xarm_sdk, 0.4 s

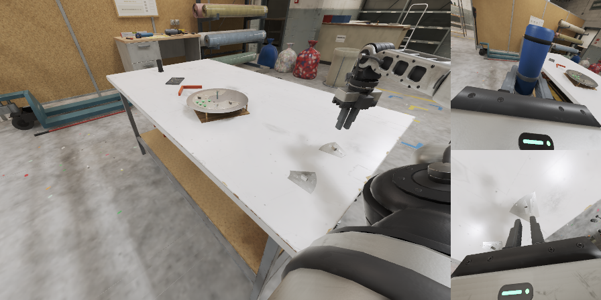R 251 -693 99, 0 0 -100, -57 -82 0, 18. L 507 213 267, 94 -34 -1, -34 -94 1, 34. Base. Head -40 38. Camera 106 -55 402, 60 -51 -62, -64 -77 0
right.set_servo_cartesian([251.0, -693.3, 98.9, 179.9, 0.3, -34.7])
right.set_gripper_position(137)
left.set_servo_cartesian([507.4, 212.7, 266.6, 124.1, -89.4, 36.0])
left.set_gripper_position(262)
base.move(0.0, 0.0, 0.0)
head.move(-40.1, 38.1)

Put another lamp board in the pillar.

right.set_servo_cartesian([245.1, -690.6, 37.5, 179.9, 0.3, -34.2])
left.set_servo_cartesian([507.3, 212.6, 267.3, 123.7, -89.4, 36.4])
left.set_gripper_position(0)
